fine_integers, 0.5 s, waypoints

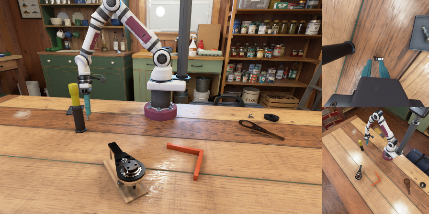R 115 -336 38, 23 8 -97, -91 -33 -24, 18. Camera 861 99 395, -92 -10 -38, -12 99 1
11502,-33556,3831,-24004,16881,-2143,1843

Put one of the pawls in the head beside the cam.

11640,-33489,2835,-24041,16823,-2144,1843
